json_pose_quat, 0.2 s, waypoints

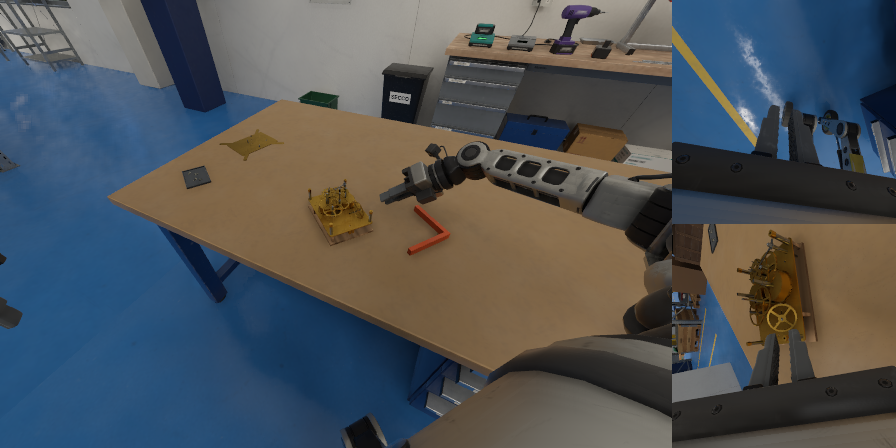R 511 -359 105, 49 60 -63, 6 -75 -66, 13. L 420 300 198, 0 0 -100, -2 -100 0, 12. Base. Head -25 45. Camera 114 -34 510, 64 -30 -71, -42 -91 0
{"right": {"position": [0.511, -0.359, 0.105], "rotation": [0.350, -0.900, 0.064, -0.250], "gripper": 0.013}, "left": {"position": [0.420, 0.300, 0.198], "rotation": [0.002, -1.000, 0.008, 0.001], "gripper": 0.012}, "base": [0.000, 0.000, 0.000], "head": [-0.431, 0.786]}

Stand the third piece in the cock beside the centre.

{"right": {"position": [0.511, -0.354, 0.102], "rotation": [0.365, -0.890, 0.046, -0.270]}, "base": [0.000, 0.000, 0.001], "head": [-0.429, 0.785]}
